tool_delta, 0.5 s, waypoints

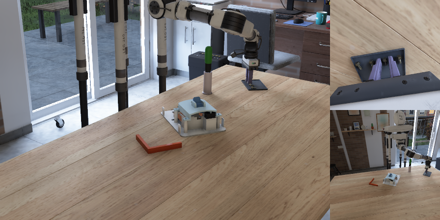R 421 759 2276, 0 100 0, -15 0 99, 20. Base. Camera 779, 0 37 93, 100 0 0

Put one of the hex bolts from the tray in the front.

R500500503500500500480 B500500500
